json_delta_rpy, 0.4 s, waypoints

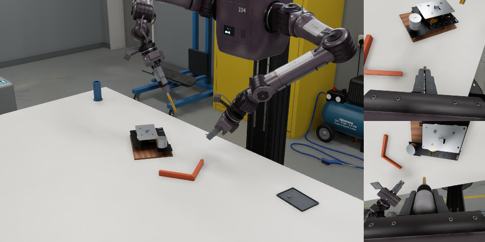R 472 -68 262, -18 40 -90, -36 -88 -32, 35. L 429 163 93, 26 -59 -76, -87 -49 8, 2. Base. Camera 1534 1290 842, -60 -70 -40, -76 65 -1

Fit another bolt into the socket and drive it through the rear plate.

{"right": {"position": {"x": -0.3, "y": -0.3, "z": 0.9}, "rotation": {"roll": 0.1, "pitch": 0.0, "yaw": 0.0}, "grip": 0.00}, "left": {"position": {"x": 5.0, "y": -128.5, "z": 6.8}, "rotation": {"roll": -10.2, "pitch": -9.6, "yaw": -2.5}, "grip": 0.00}, "base": {"forward": 0.0, "left": -0.1, "turn_left": 0.0}}
